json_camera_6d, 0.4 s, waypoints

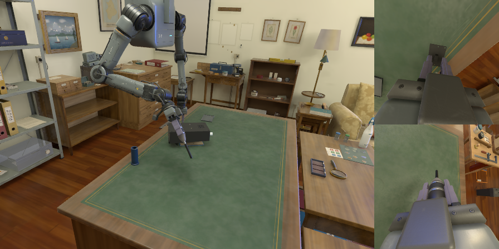R -30 40 1099, 43 88 -19, -18 -13 -98, 37. L -54 -23 1839, -6 92 39, -100 -4 -6, 24. Base. Camera 750, 5 -92 -40
{"right": {"position": [-0.030, 0.040, 1.099], "rotation": [0.884, -0.456, -0.101, -0.176, -0.126, -0.976], "gripper": 0.037}, "left": {"position": [-0.054, -0.023, 1.839], "rotation": [0.040, 0.394, -0.918, -0.998, -0.035, -0.058], "gripper": 0.024}, "base": [0.000, 0.000, 0.000]}

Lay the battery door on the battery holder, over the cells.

{"right": {"position": [-0.030, 0.039, 1.099], "rotation": [0.884, -0.457, -0.101, -0.176, -0.127, -0.976], "gripper": 0.027}, "left": {"position": [-0.054, 0.000, 1.849], "rotation": [0.033, 0.393, -0.919, -0.998, -0.038, -0.052], "gripper": 0.024}, "base": [0.000, 0.000, 0.000]}
